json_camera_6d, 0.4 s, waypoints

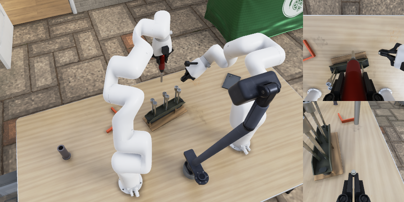R 209 -144 1499, -72 59 36, -33 -75 58, 3. L 58 -231 1316, 3 61 79, 94 -29 19, 34. Camera 1256, -2 -61 -80
{"right": {"position": [0.209, -0.144, 1.499], "rotation": [-0.612, -0.297, -0.733, -0.329, -0.747, 0.578], "gripper": 0.003}, "left": {"position": [0.058, -0.231, 1.316], "rotation": [-0.349, -0.735, 0.581, 0.937, -0.294, 0.191], "gripper": 0.034}}

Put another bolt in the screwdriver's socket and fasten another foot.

{"right": {"position": [0.128, -0.129, 1.493], "rotation": [-0.194, -0.543, -0.817, -0.349, -0.741, 0.574], "gripper": 0.000}, "left": {"position": [0.058, -0.232, 1.315], "rotation": [-0.349, -0.743, 0.571, 0.937, -0.291, 0.194], "gripper": 0.000}}
